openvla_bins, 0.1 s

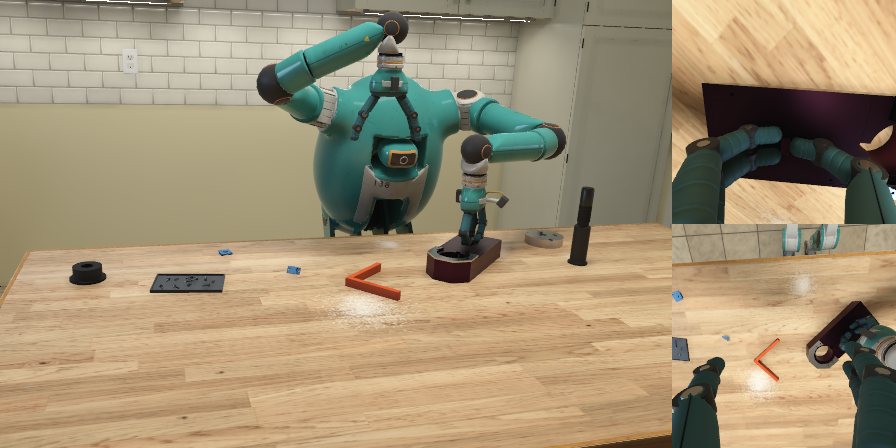R 116 -207 1518, -4 96 28, 97 -4 26, 126, tips 0 -75 146, 12 74 147, -12 74 147. L 330 48 1613, 1 95 31, -51 27 -82, 7, tips 0 14 130, 12 -10 131, -12 -10 130. Base. Camera 527, 4 -96 -28

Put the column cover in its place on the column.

128 128 128 128 128 128 255 128 128 128 128 128 128 128 128 128 128 128 128 128 128 128 47 128 130 128 128 126 128 128 126 128 128 128 128
